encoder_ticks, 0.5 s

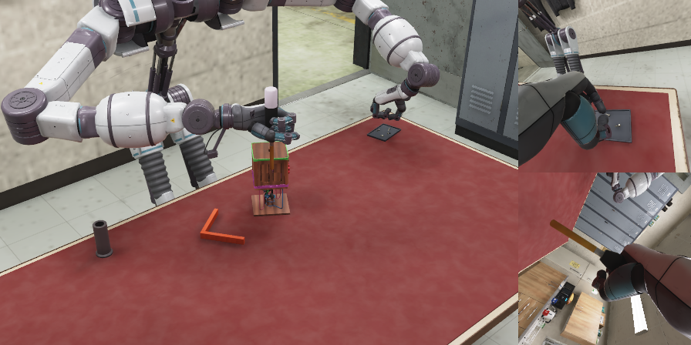R joints 84 61 -69 116 61 -3 -75, 780 -120 393, 97 25 -2, -25 97 -1, 0, tips 47 75 129, 29 48 84, 8 47 83. L joints 84 78 -88 86 104 -98 -134, 445 625 55, -12 16 -98, 81 58 0, 0, tips 24 -45 133, 27 -71 135, 9 -54 93. Torso joints 483. Base. Camera 1909 -1137 1180, -67 53 -51, 63 78 -2
3007,2740,1259,3363,2743,2014,1196,0,47,75,129,29,48,84,8,47,83,3006,2933,1048,3031,3231,936,525,0,24,-45,133,27,-71,135,9,-54,93,483,0,0,2048

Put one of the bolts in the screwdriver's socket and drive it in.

3010,2702,1259,3338,2734,1999,1198,0,46,79,127,30,54,73,8,55,73,2985,2901,1045,2984,3219,938,463,0,24,-45,133,27,-71,135,9,-54,93,483,0,0,2048
